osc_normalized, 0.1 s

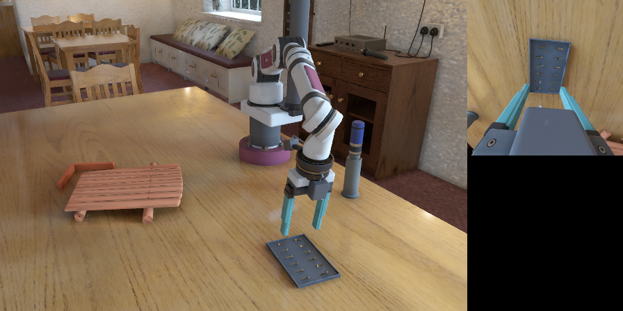R 214 480 73, 1 -15 -99, 99 -15 3, 63. Camera 664 1038 550, -43 -81 -41, -88 47 -1

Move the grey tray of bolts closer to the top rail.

[0.013, 0.033, -0.063, 0.066, 0.005, 0.001, -0.48]
